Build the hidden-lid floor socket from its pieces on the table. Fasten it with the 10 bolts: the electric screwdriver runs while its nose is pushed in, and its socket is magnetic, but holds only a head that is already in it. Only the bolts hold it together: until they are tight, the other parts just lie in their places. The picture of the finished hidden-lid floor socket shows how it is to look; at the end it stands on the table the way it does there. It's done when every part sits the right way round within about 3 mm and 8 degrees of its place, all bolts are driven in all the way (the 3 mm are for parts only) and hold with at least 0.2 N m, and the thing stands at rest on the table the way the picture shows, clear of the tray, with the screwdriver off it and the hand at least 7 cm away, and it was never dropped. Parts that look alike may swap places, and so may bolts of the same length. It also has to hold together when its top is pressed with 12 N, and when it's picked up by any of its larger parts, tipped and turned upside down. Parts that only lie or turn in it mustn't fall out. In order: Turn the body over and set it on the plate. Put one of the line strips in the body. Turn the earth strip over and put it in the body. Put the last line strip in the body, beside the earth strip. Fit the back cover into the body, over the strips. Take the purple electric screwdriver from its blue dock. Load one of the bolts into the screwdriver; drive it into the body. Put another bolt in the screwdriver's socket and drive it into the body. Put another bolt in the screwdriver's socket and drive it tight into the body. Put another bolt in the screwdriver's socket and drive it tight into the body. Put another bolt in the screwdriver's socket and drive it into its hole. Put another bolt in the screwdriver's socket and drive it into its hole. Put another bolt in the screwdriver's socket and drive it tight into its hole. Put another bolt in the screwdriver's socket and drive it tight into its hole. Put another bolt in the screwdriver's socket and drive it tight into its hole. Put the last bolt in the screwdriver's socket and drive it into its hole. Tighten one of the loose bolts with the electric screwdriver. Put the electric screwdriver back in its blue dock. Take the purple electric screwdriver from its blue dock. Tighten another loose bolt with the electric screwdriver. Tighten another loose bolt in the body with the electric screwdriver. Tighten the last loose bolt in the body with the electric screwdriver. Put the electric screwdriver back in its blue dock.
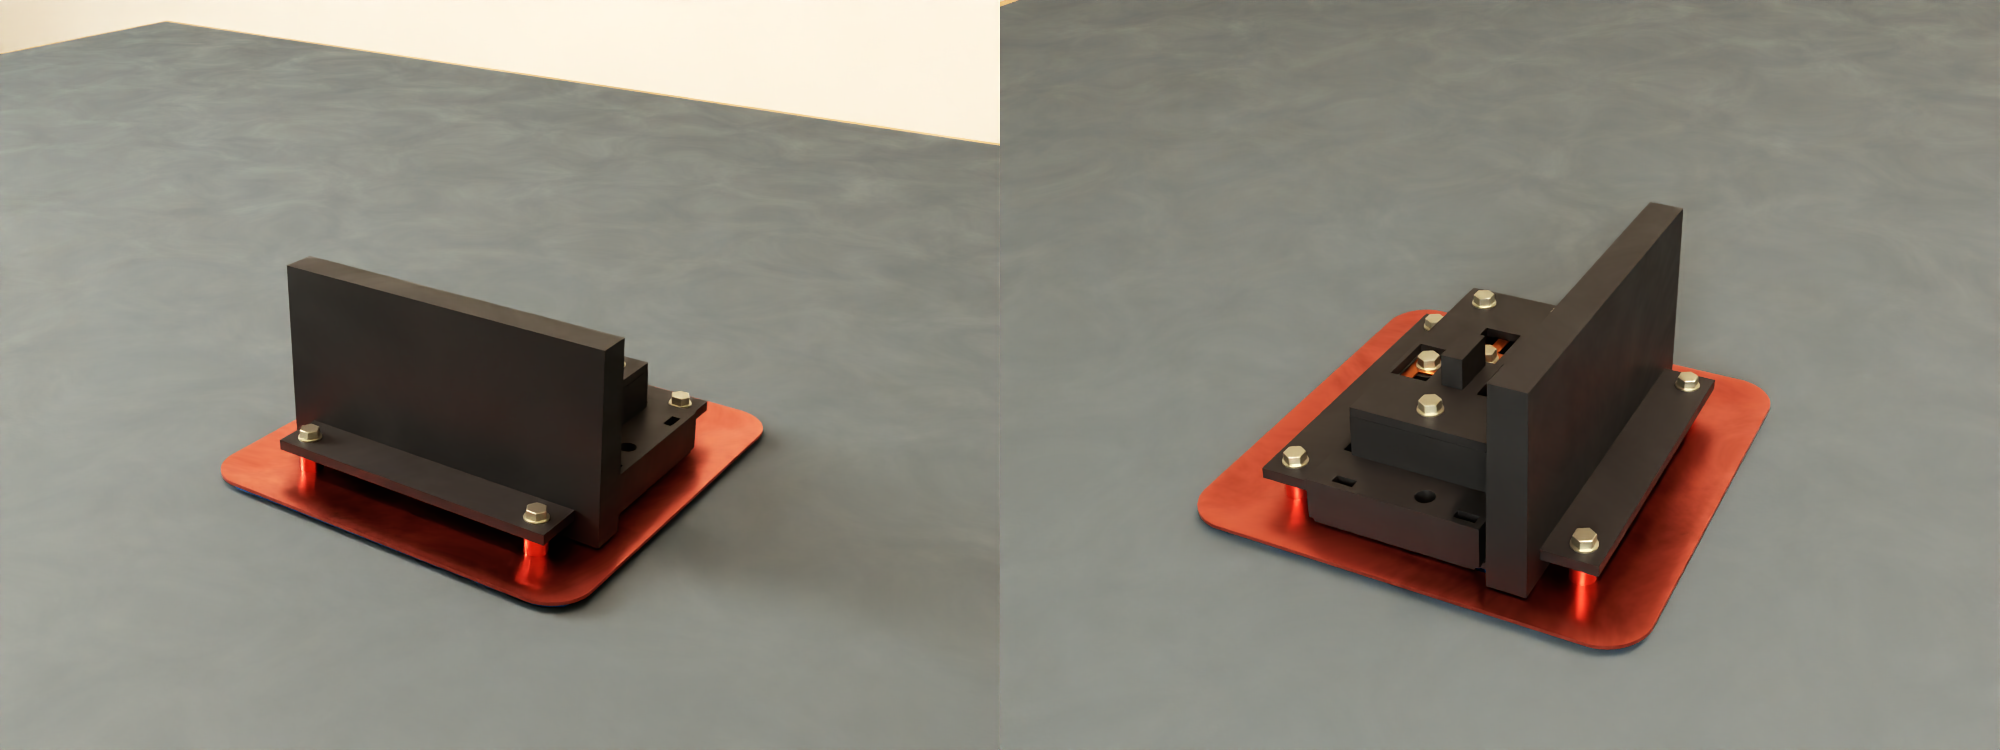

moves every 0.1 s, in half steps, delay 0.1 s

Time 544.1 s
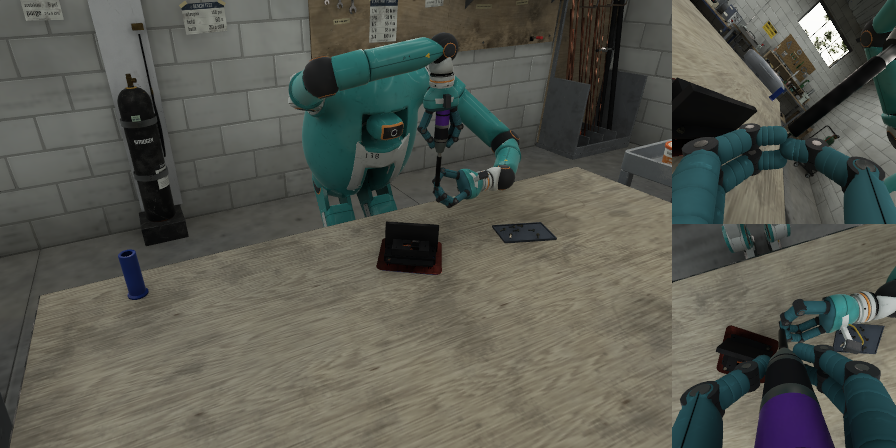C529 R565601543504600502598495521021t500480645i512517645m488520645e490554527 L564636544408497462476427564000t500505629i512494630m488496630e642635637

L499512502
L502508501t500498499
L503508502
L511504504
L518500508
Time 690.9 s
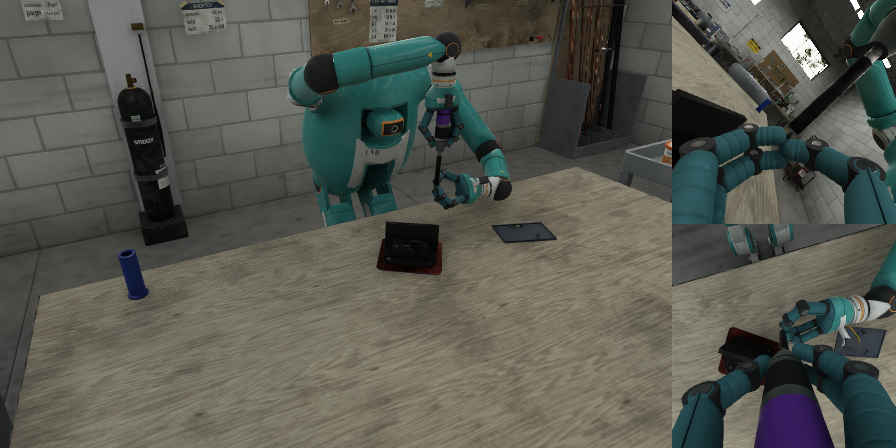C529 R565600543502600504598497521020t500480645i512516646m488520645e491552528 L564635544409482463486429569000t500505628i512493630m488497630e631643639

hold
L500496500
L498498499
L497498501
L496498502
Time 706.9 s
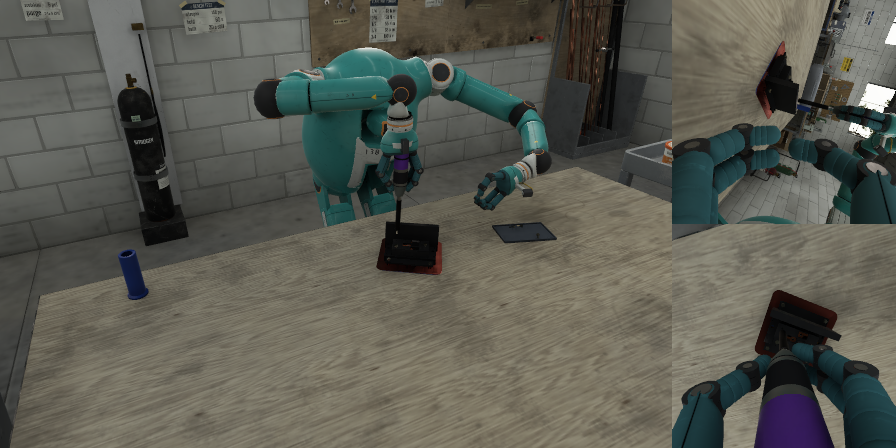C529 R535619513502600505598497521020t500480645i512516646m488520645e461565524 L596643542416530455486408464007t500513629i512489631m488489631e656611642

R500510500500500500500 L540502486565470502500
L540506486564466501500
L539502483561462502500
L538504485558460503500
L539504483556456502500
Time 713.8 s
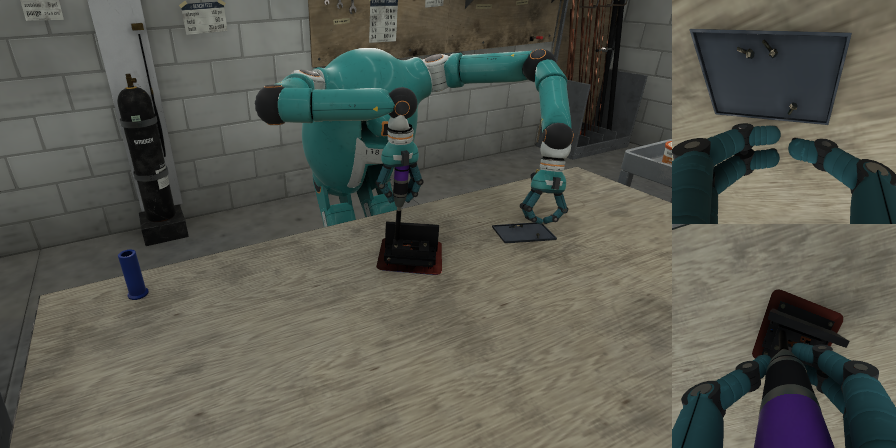C529 R536625514501600504598498521020t500480645i512515646m488520645e461568524 L635655527490596476599512505007t500513629i512489631m488489631e649566608

hold
R500500500
hold
hold
hold
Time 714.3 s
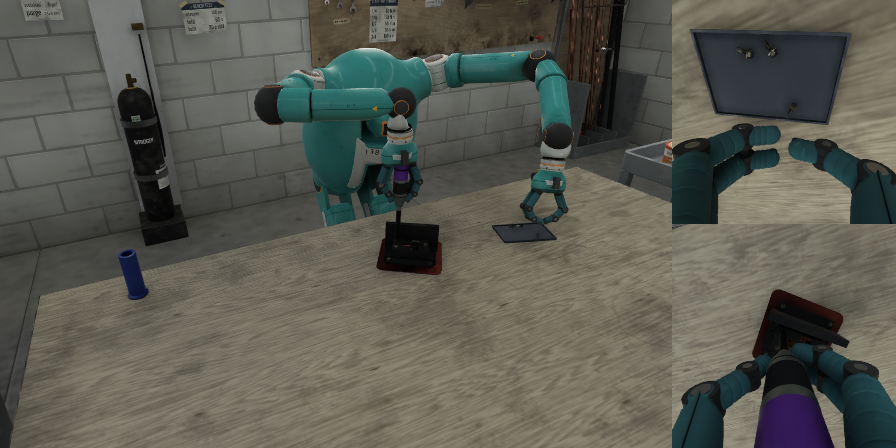C529 R535625514502600504598498521020t500480645i512515646m488520645e461568524 L636655527490596476599512505007t500513629i512489631m488489631e649566608

hold
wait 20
R500504500
R500508500
R500510500
hold
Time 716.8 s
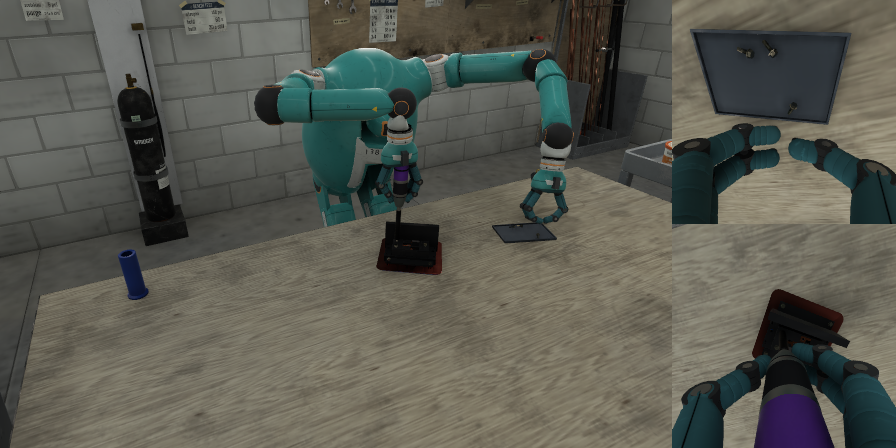C529 R535626514502600504598497521020t500480645i512515646m488520645e461568524 L636655527490596476599512505007t500513629i512489631m488489631e649565608

hold
hold
hold
hold
Re499524497
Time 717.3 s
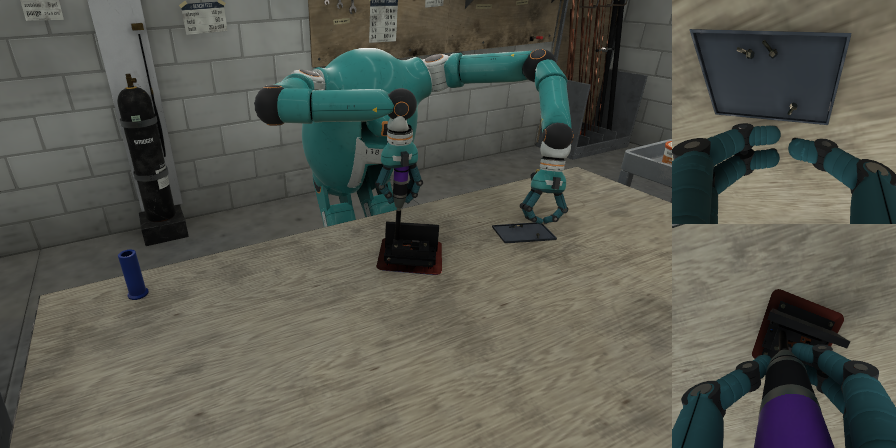C529 R535626514502600504598498521020t500480645i512515646m488520645e461569524 L635655527490596476599512505007t500513629i512489631m488489631e649566608

R500508500
R500510500 L500504500500498500500
R499508502 L503508499500494500500
L502524501500490500500
R500510500 L502536501500484500500
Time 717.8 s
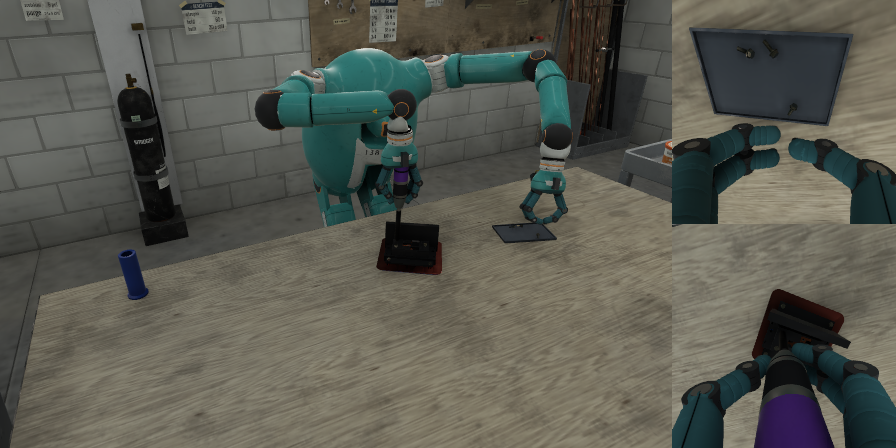C529 R535626514502600504598497521020t500480645i512515645m488520645e461571523 L636657527490596475599512508007t500513629i512489631m488489631e649567607

R500510500 L503538502500484500500
R500510500 L505534503500486500500
R500510500 L502528501500490500500
R500512500 L500520500
L501514498
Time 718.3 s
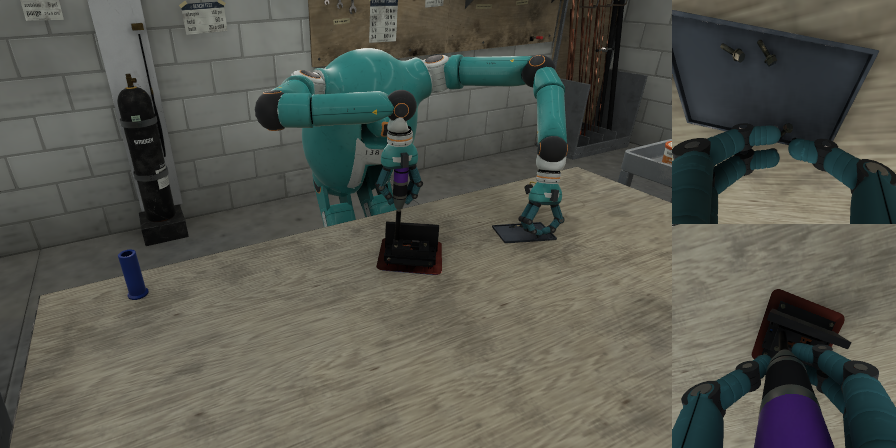C529 R535627514502600504598498521020t500480645i512515645m488520645e461572523 L636665528493597475597512520007t500513629i512489631m488489631e648570606

L501510498
L499506497
hold
R500512500 Li500499501
Lt500499500i500500501m500501500
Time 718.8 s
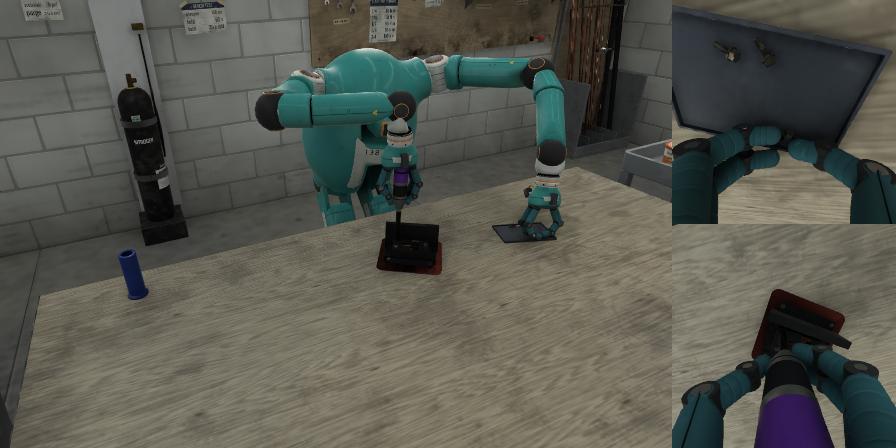C529 R535627514502600504598498521020t500480645i512515645m488520645e461572523 L636667527493596475597512520006t500512629i512489630m488489631e648571605

Ri500482492 Lt500495501i500504501m500505500
hold
Li500504501m500505500
Lt500496500i500504501m500504500
R500512500 Lt500498498i500501500m500502499
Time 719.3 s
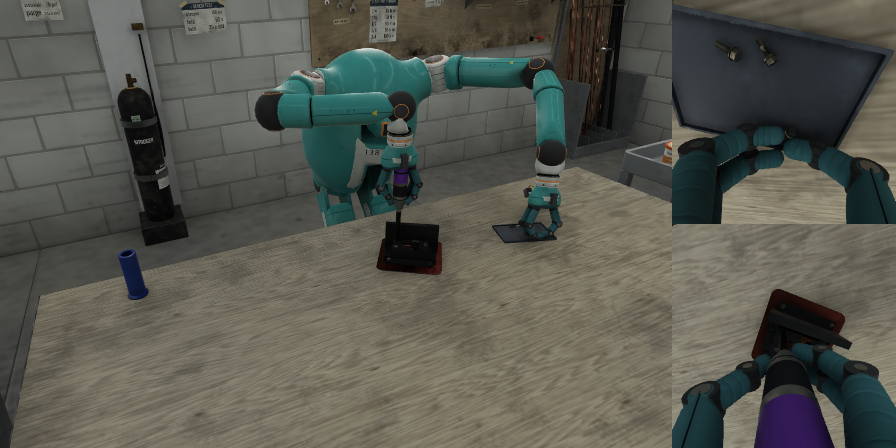C529 R535627514502600504598497521020t500480645i512515645m488520645e461572523 L636667527493596475597512520000t500508630i512493630m488493631e648571605

Lt500496496i500503498m500504497
Lt500494495i500505497m500505497
L502500501t500498498i500502499m500502499
L502494501t500499500i500501500
L503486499
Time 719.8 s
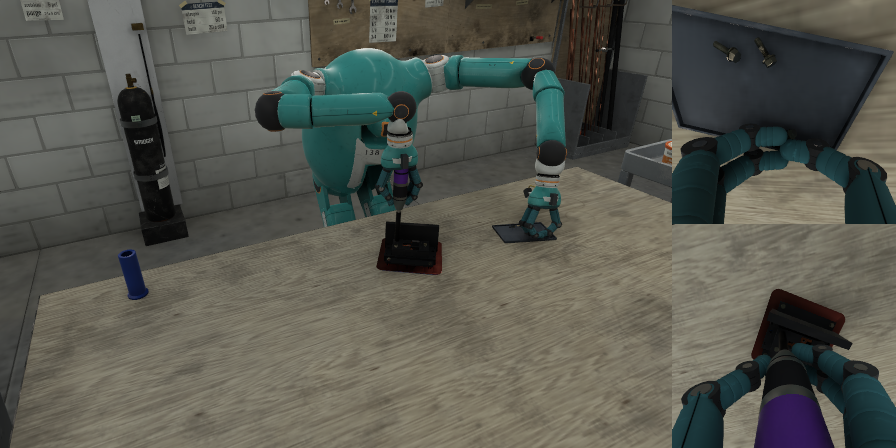C529 R535628514502600504598498521020t500480645i512515645m488520645e461572523 L636667528493597475597512520000t500506628i512494629m488497629e648571605

L501472498
L498460499t500498499i500502500
L499462497
R500512500 L501474498
L501484498i500502499
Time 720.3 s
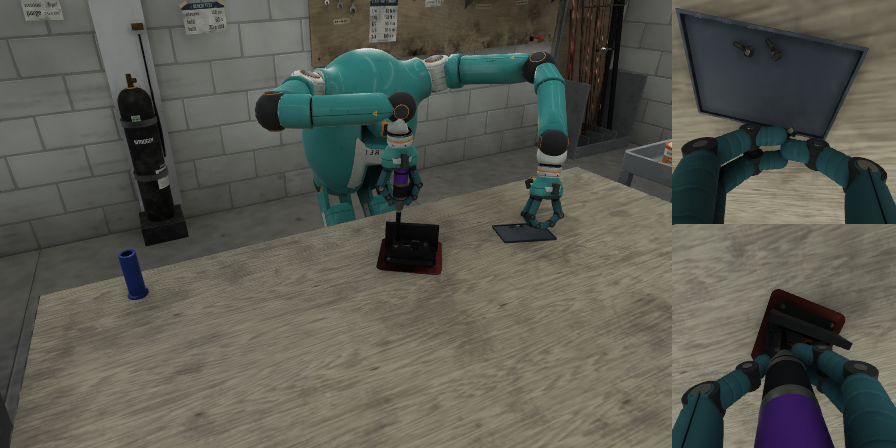C529 R535628514502600504598497521020t500480645i512515645m488520645e461572523 L636659528494596475597512520000t500506629i512495630m488496629e649566607

L500494500
hold
hold
hold
hold
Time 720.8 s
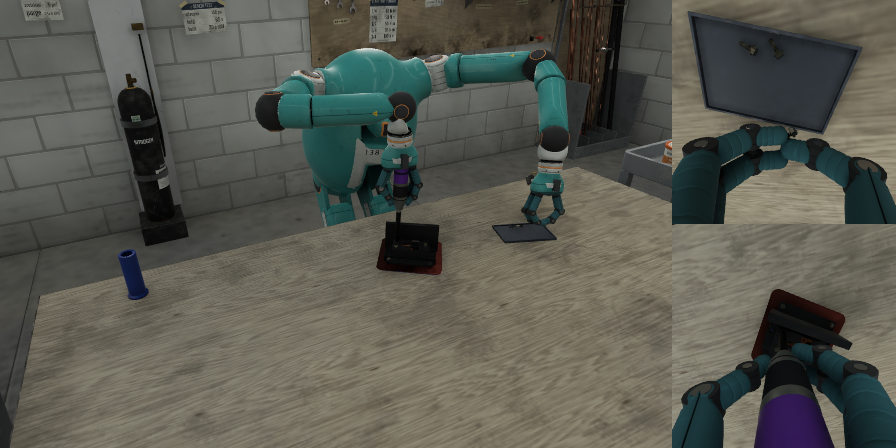C529 R535628514502600504598498521020t500480645i512515645m488520645e461572523 L636658528493596475597512520000t500506629i512495630m488496629e649566608

hold
hold
hold
hold
hold
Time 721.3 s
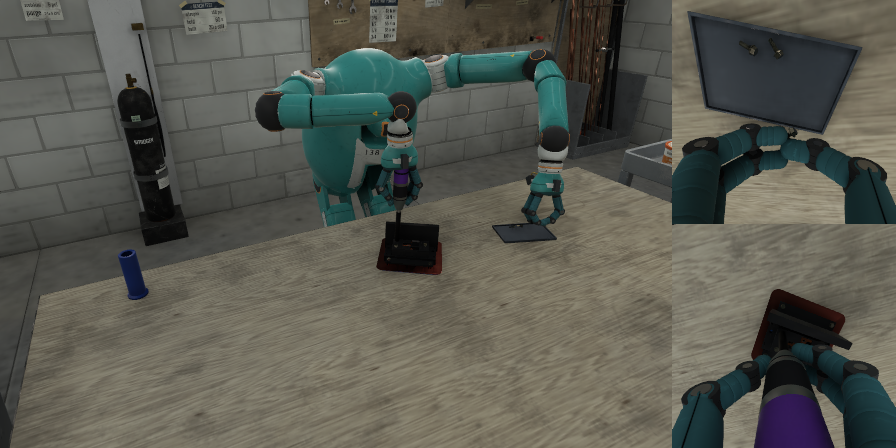C529 R535628514502600504598498521020t500480645i512515645m488520645e461572523 L636658528493596475597512520000t500506629i512495630m488496629e649566608

hold
R500504500 L501494498500502500500
R500494500 L498486499497506501500
R502472501 L492478502495518502500
R502452504 L487476507490532501500
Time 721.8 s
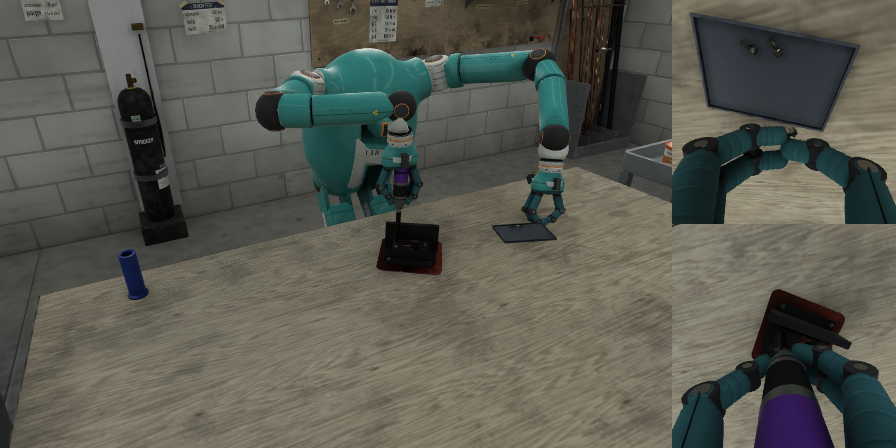C529 R535627514502600504598498521020t500480645i512515646m488520645e461572523 L636656528493596474598512518000t500506629i512495630m488496629e649565609

R514434512 L478478511485546503500
R524438523 L469486515481558505500
R539452536e537472500 L464490514479564504500e518514533
R551462547 L463492516476566502500
R560472557 L462492515471564502500
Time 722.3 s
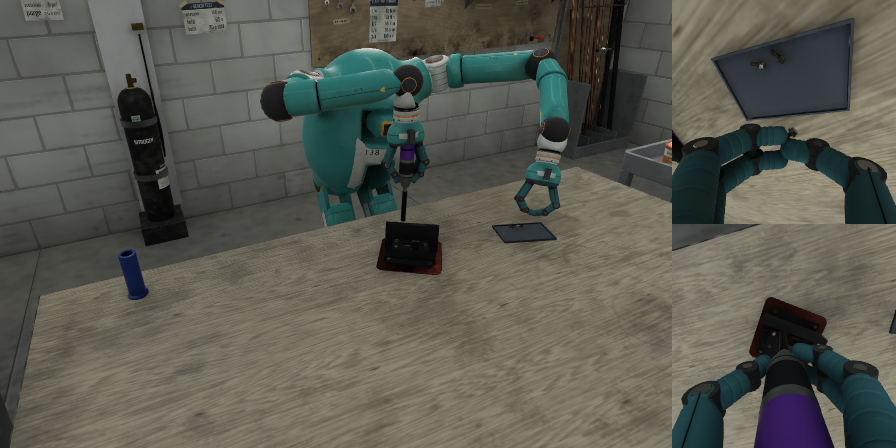C529 R541613519502600505598497521020t500480645i512515646m488520645e466565523 L629651530477591467595514471000t500506629i512495630m488496629e654566617

R566478562502500501500 L462496518467562502500
R566472562 L463492516465562501500
R562470558 L462492518463560500500
R554470551e558476512 L460492519460558498500
R544472543 L461494517455556498500
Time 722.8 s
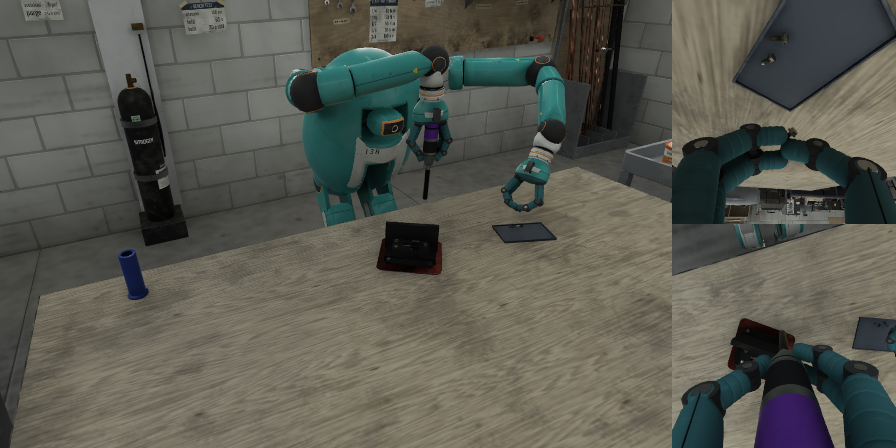C529 R558605535501600505598498521020t500480645i512515646m488520645e484561524 L618648534454580460562496421000t500506629i512495630m488496629e658574626

R530478533 L461494517454554497500
R519490520 L461498517454552497500
R511494509 L460494514449550497500
R504498505 L461494517447548496500
R501498503 L462492518445544496500
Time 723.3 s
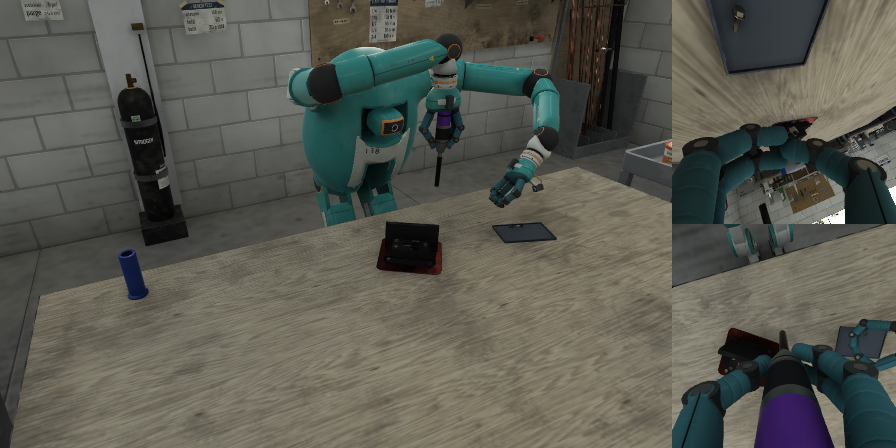C529 R566601543501600505598498521020t500480645i512515646m488520645e493558527 L607646539436563456517455412000t500506629i512495630m488496629e660585634

L461492517442542497500
L462492515442538497500
L463492516440536496500e494554519
L461494517437534494500
L459494516437530494500
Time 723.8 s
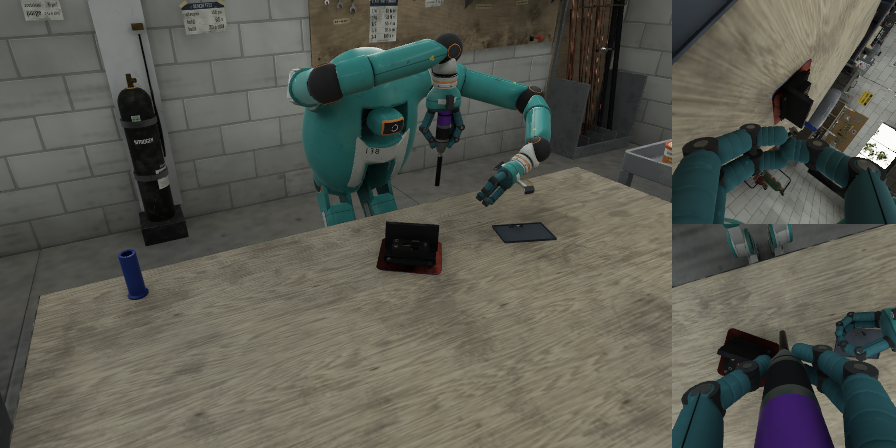C529 R566601543502600505598497521020t500480645i512515646m488520645e493558526 L596643543421541455485416448000t500506629i512495630m488496629e659600640

L461492517434528495500
L462494518433524497500
L459494516433522497500
L456494512433518497500
L455494507432514498500
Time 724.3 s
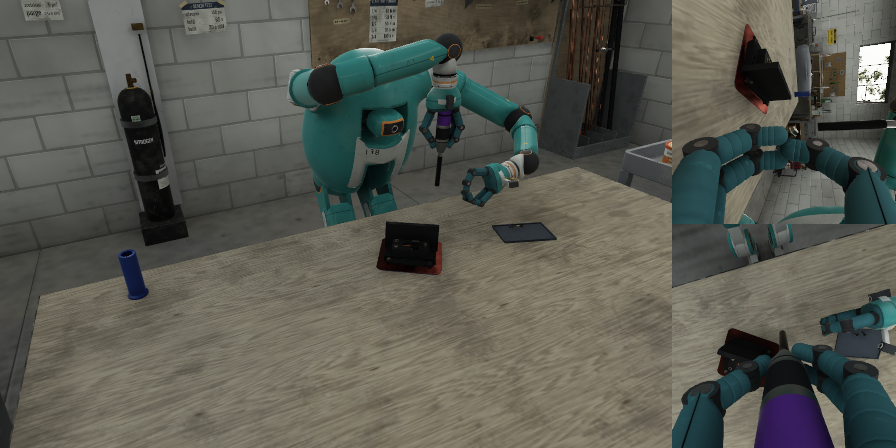C529 R566601543502600505598497521020t500480645i512515646m488520645e493558526 L585640548411518457475404511000t500506629i512495630m488496629e652619645

L455494502436512499500
L455494495448508498500
L454494488462506499500
L460496486478504499500
L469496489491500500500
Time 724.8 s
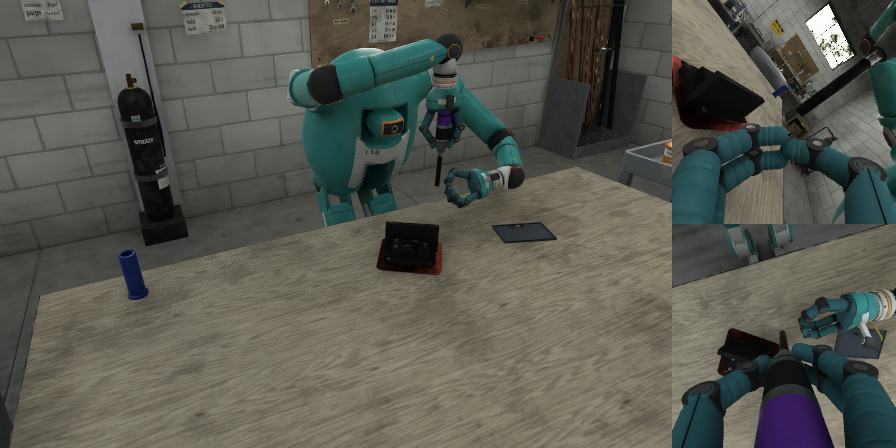C529 R566601543502600505598497521020t500480645i512515646m488520645e493558526 L572638547408498462476424561000t500506629i512495630m488496629e640636643

R500498500 L481498494497500501500
hold
L498500499
hold
hold
hold
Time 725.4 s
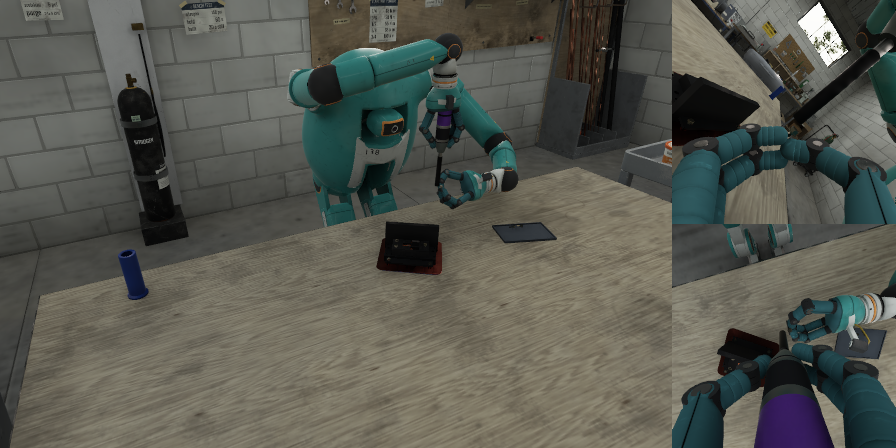C529 R566601543502600505598497521020t500480645i512515646m488520645e493558526 L568637546407497462477427564000t500506629i512495630m488496629e638637641

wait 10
L498500499
L494500499
L488500498502500501500
L486500497505500503500e502496492
L487500495505500503500
L490498494503500502500
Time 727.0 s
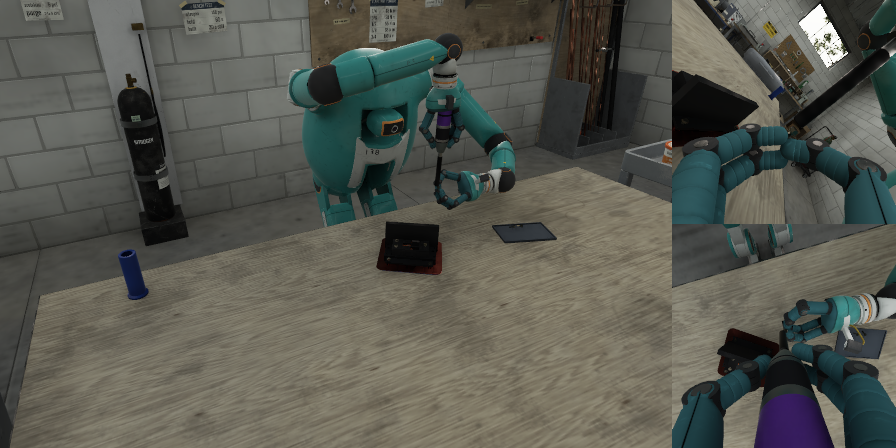C529 R566601543502600505598497521020t500480645i512515646m488520645e493558526 L565638545407496462478425562000t500506629i512495630m488496629e638637639

L493494496
L498492499
L501494503
L501494503
L500496500
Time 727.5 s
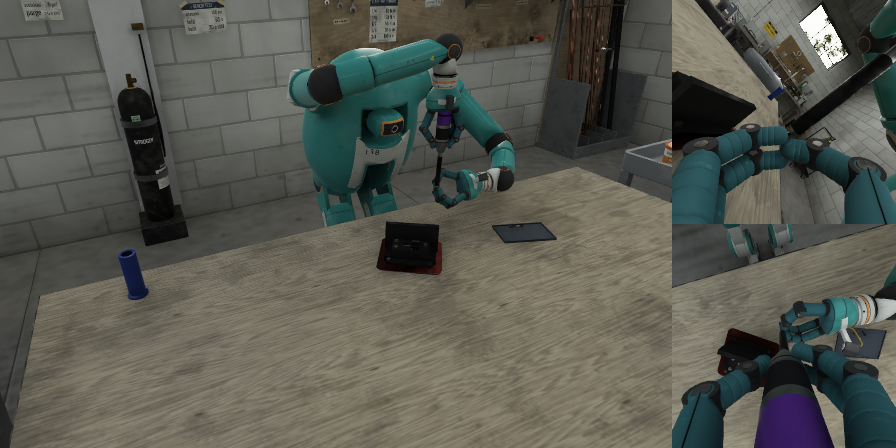C529 R566601543502600505598497521020t500480645i512515646m488520645e493558526 L564636544407496462478424561000t500506629i512495630m488496629e638637639

L499496497
hold
L497500501
L498502503
L500502504
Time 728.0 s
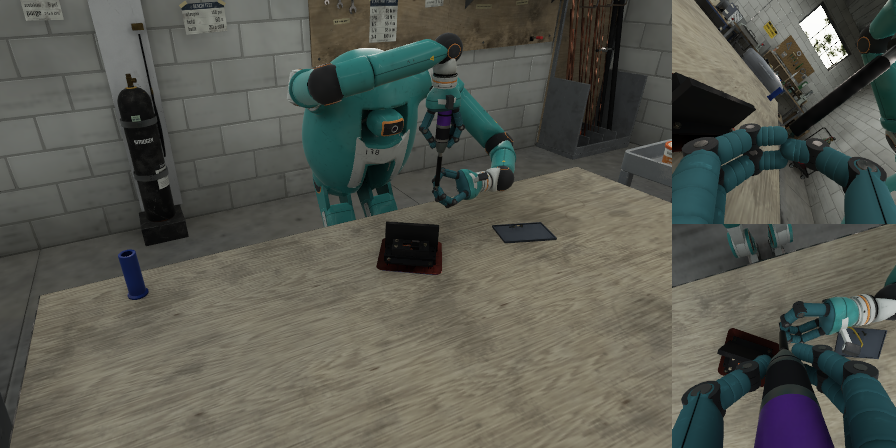C529 R566601543501600505598497521020t500480645i512515646m488520645e493558526 L564636544407496462478424562000t500506629i512495630m488496629e638637638

L502502504
L504500500t500499500
hold
L501498498
R500498500500490500500 L499500497t500498499i500503498
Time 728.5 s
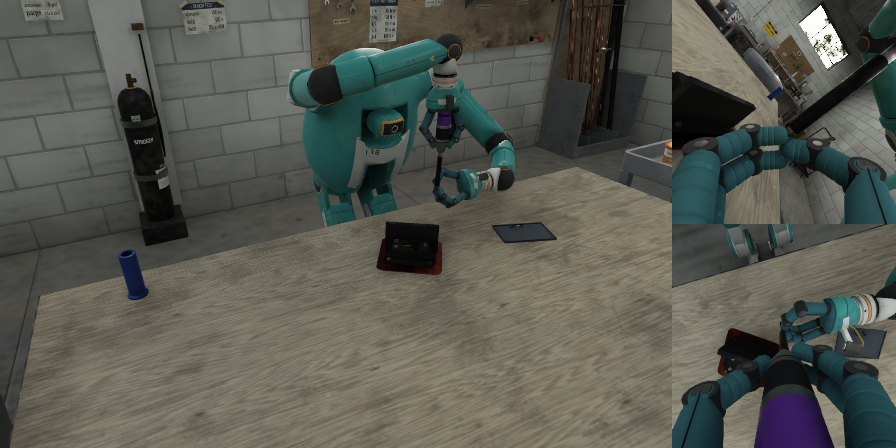C529 R566601543502600505598497521020t500480645i512515646m488520645e493558526 L564636545407496462478424562000t500506629i512495630m488496630e638637639

R500498500500470500500e502496501
R500498500500456500500 L499500502
R500496500498450499500
R500496500500450500500 L500498500
R498498499500450500500
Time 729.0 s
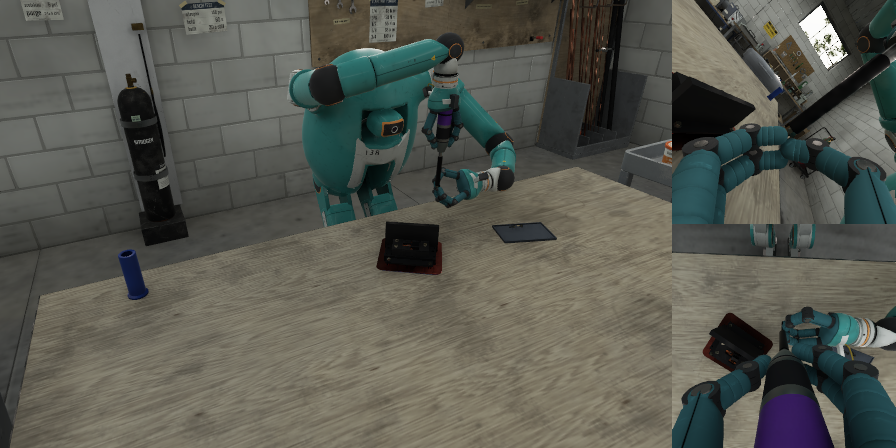C529 R566601543500600505585497553020t500480645i512515646m488520645e494558526 L564636545407496462478424562000t500506629i512495630m488496630e638637639

R500496500500450500500e503494502
R500496500500450500500e502480505
R500496500500450500500
R500498500500450500500
R498502499500452500500e503502499
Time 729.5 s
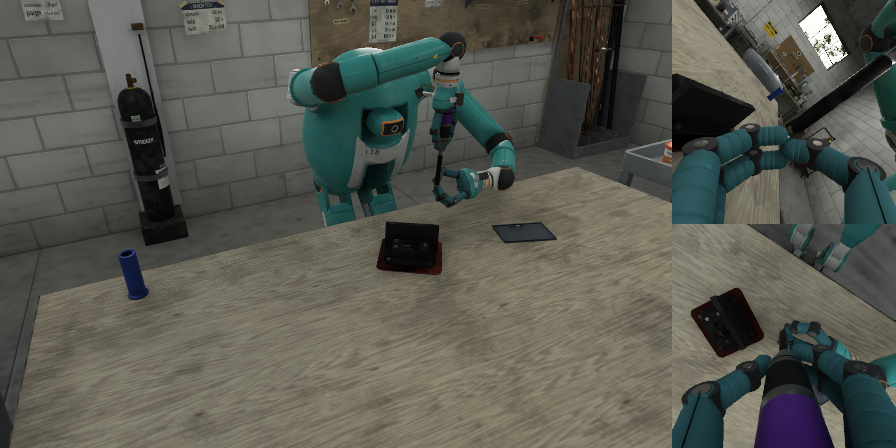C529 R565600543497600505547497588020t500480645i512515646m488520645e495558527 L564636544407496462478424561000t500506629i512495630m488496630e638637639

R497496501500450500500 L502498501
R497496501500468500500e495482504
R499496502498510499500e490472506
R498498499500540500500
R500502500502550501500
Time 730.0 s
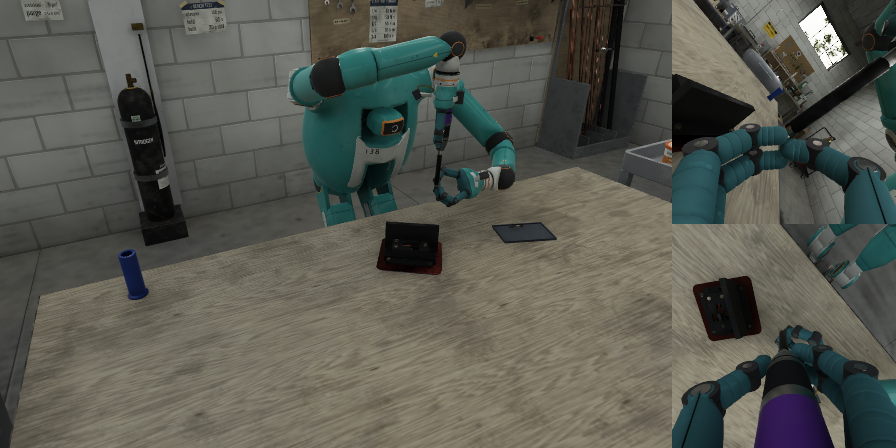C529 R565601543497600504539498592020t500480645i512515646m488520645e494555528 L564636545407496462478424561000t500506629i512495630m488496630e638637639

R502496501500552500500
R501498503500550500500e492486502
R499498502500550500500 L500498500
R500496500498550499500
R498498499500550500500 L498498499
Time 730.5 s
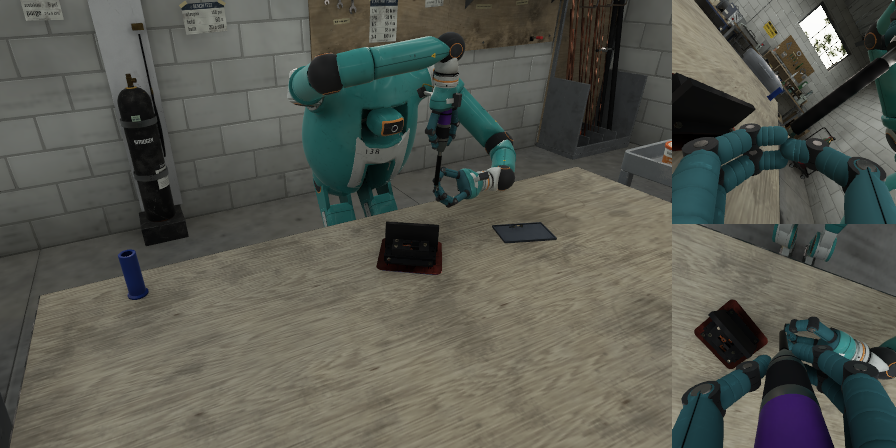C529 R565600543499600505574498567020t500480645i512515646m488520645e493552528 L565635545407496462478424562000t500506629i512495630m488496630e638636639

R500498500501550498500
R500500500501550498500
R499500502500550500500e494488503
R499500502500540500500 Le502500501
R500500500500520500500e497492501
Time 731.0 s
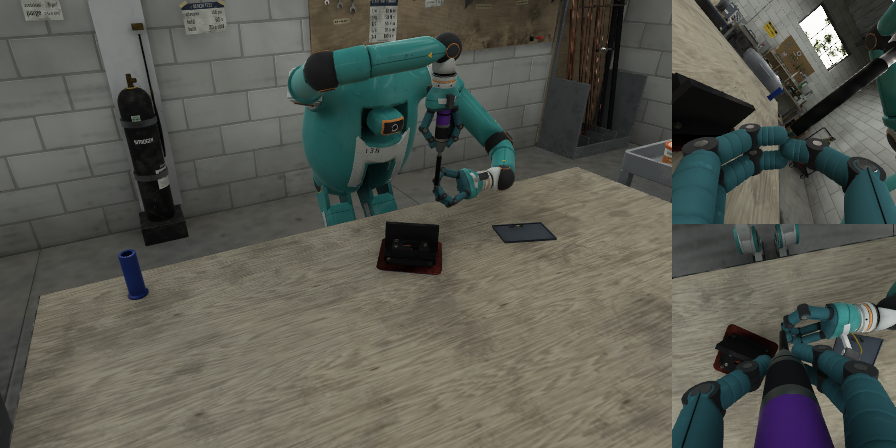C529 R565600544502600505597496523020t500480645i512515646m488520645e491550528 L564635544407496462478425562000t500505629i512495630m488496630e638636639

R498504499 Le504506500
hold
hold
hold
L500502500
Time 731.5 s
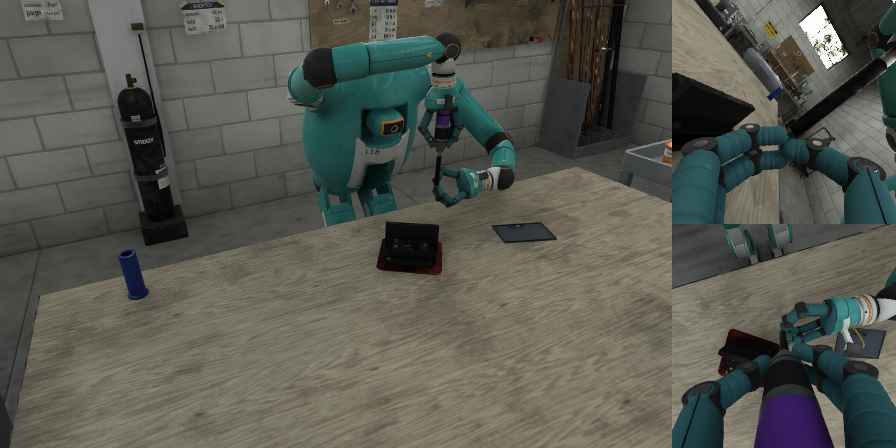C529 R565601544502600505598497521020t500480645i512516646m488520645e490549528 L564635544407496462478424561000t500505629i512494630m488496630e638636639

L500504500
L499508502
L499508502
L499510502
L499510502
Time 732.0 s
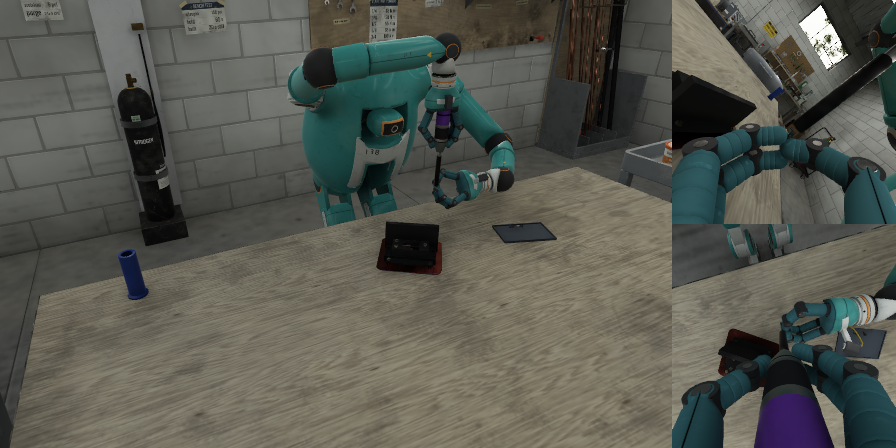C529 R565601543502600505598497521020t500480645i512515646m488520645e490549528 L564637545407496462478424562000t500505629i512494630m488496630e638637639

L501510503
L503508502t500499500
L512508502
L519504504
L514502503
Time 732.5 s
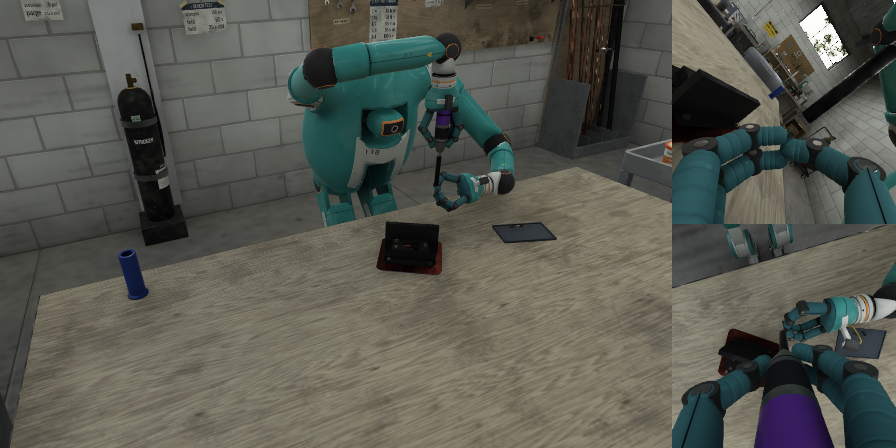C529 R565600543502600505598497521020t500480645i512515646m488520645e490549528 L566639545407496462478424561000t500506629i512494630m488496630e637638640

hold
hold
hold
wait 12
L498500499499500502500
L494500499495500504500
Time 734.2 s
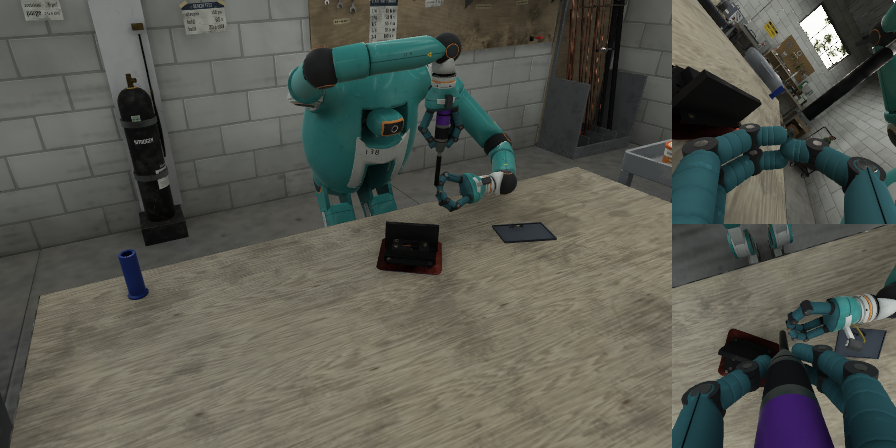C529 R565600543502600505598497521020t500480645i512515646m488520645e490549528 L567639545407496462478424562000t500506629i512494630m488496630e638638640

L489502499492500509500
L486502497490500513500
L488492498490500513500
L492478498491500511500
L495476497493500508500
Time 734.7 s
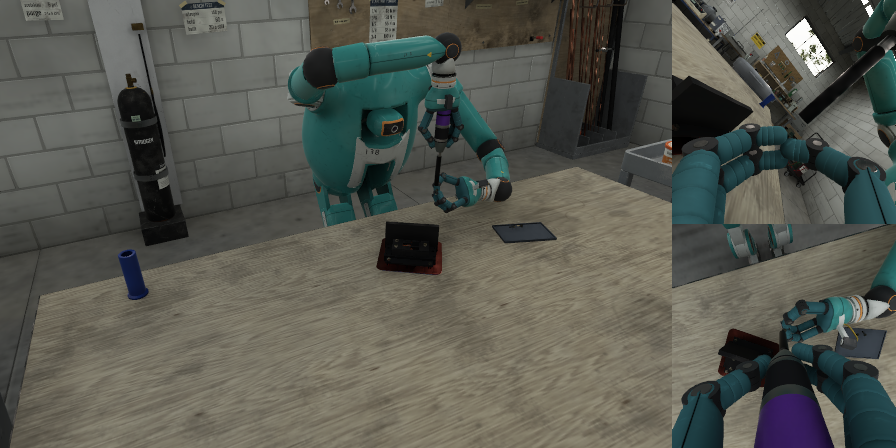C529 R565601543502600505598497521020t500480645i512515646m488520645e490549528 L564638545408484463485427567000t500506629i512494630m488496630e632643640

L498484499
L500490500
hold
L500496500
L499496497
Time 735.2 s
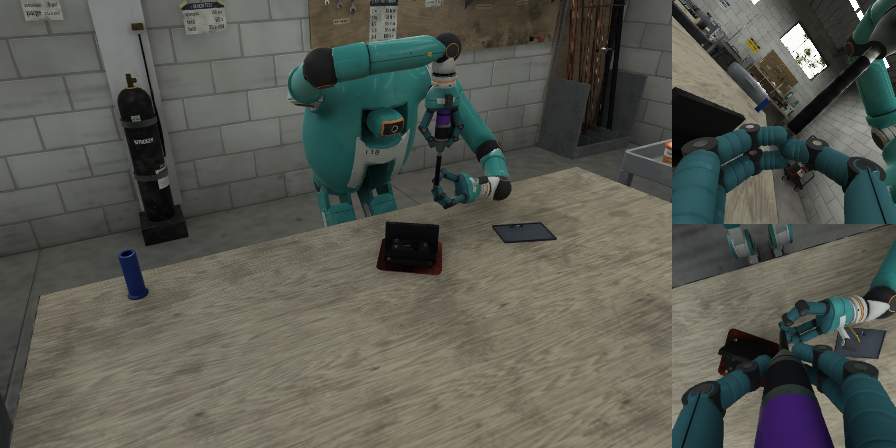C529 R565600543502600505598497521020t500480645i512515646m488520645e490549528 L564635545409481463487429569000t500505629i512494630m488496630e631643640

hold
L497498501
L498498503
L500498504
L502498504
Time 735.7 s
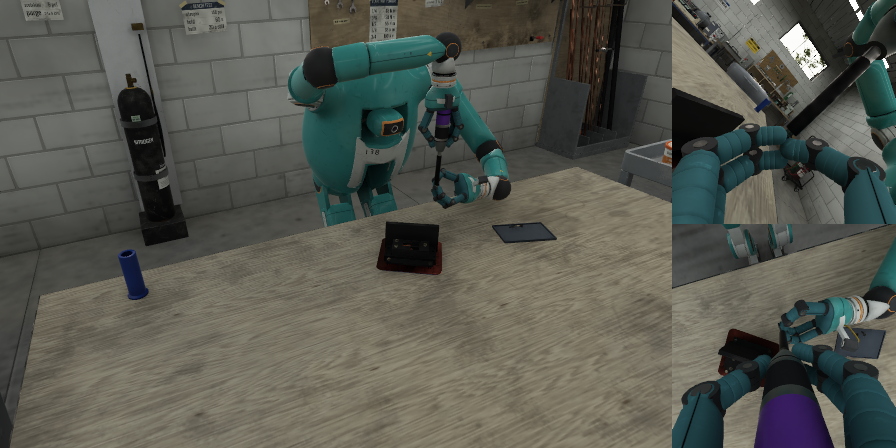C529 R565600544502600505598497521020t500480645i512516646m488520645e490549528 L564635545409481463487429569000t500505629i512494630m488496630e631643640

L504498500
Rm500473487 L504500498
L502498497
R500500500499488502500 L499498497
R500500500499468502500 L498498499
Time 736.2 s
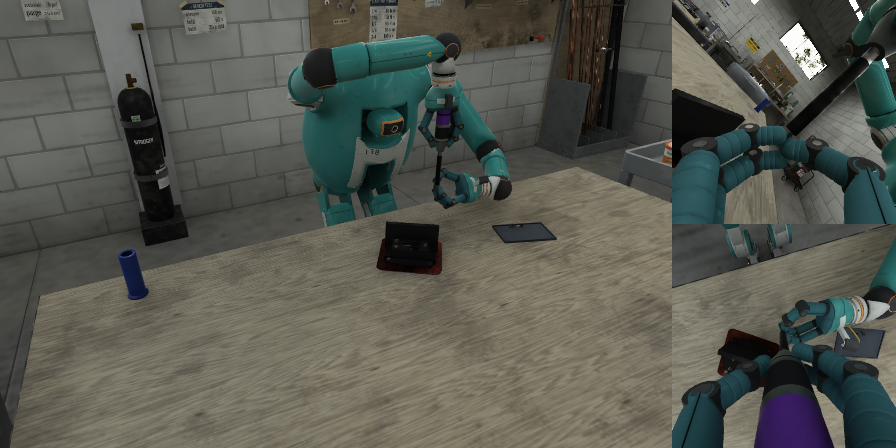C529 R565600543502600505597497522020t500480645i512516646m488520645e490549528 L564634544409481463487429569000t500505629i512494630m488496630e631643639

R502502501499454502500
R500500500500450500500
R499500502500450500500
R499500502500450500500
R499500502499450502500
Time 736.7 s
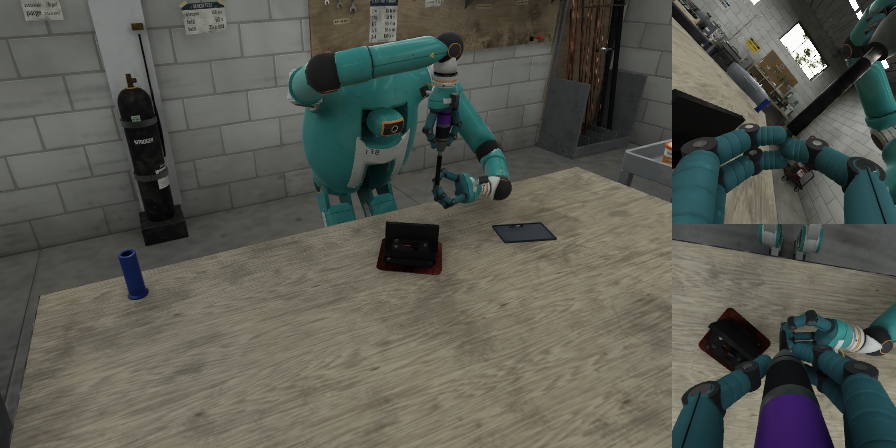C529 R565600543500600505576497565020t500480645i512515646m488520645e492552528 L564634544409481463487429569000t500505629i512494630m488496630e631643639

R500500500499450502500
R501500498500450500500
R501500498500450500500
R500500500500452500500e506502501
R502502501500452500500
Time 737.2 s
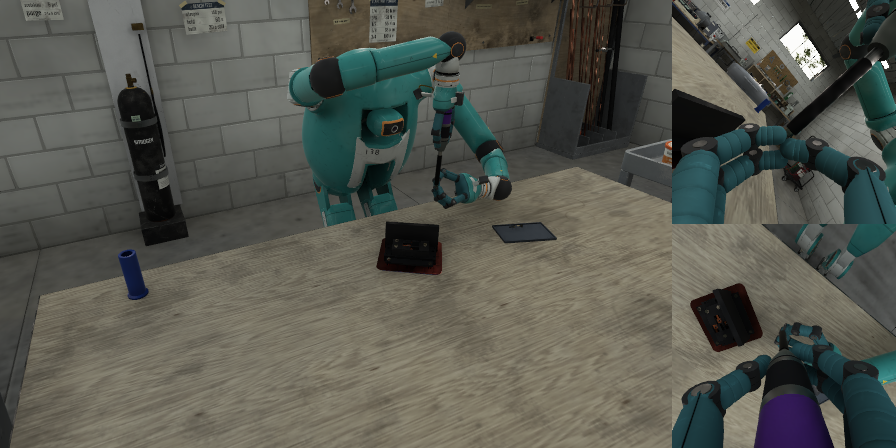C529 R565600543497600504537497593020t500480645i512515646m488520645e494554528 L564634544409481463487429569000t500505629i512494630m488496630e631643639

L499500502
R500502500500514500500
R498500499500542500500
R497500501500550500500 L500496500
R497500501500550500500 L499496502
